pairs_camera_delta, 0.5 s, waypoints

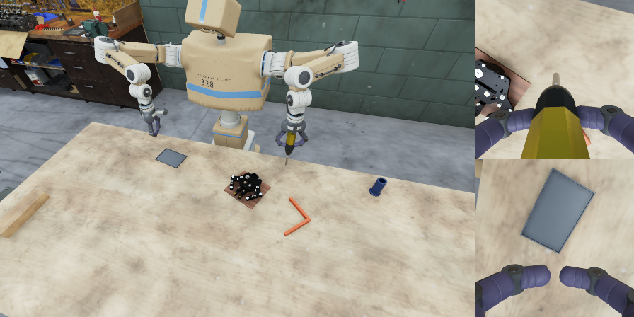R -397 -125 1140, 4 67 74, -3 74 -67, 7, tips 0 -12 130, 0 12 131. L 217 -50 973, 2 67 74, 100 1 -4, 28, tips 0 23 130, 0 -21 130. Base. Camera 916, -5 -68 -73

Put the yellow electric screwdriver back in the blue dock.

R: position x=+1 y=+0 z=+0 grip=-1 thumb thumb_x=+0 thumb_y=+0 thumb_z=+0 index index_x=+0 index_y=-1 index_z=+0 | L: position x=+1 y=+0 z=+0 grip=-15 thumb thumb_x=+0 thumb_y=-16 thumb_z=-8 index index_x=+0 index_y=+24 index_z=-14 | base forward=-2 left=+79 turn_left=+0.0
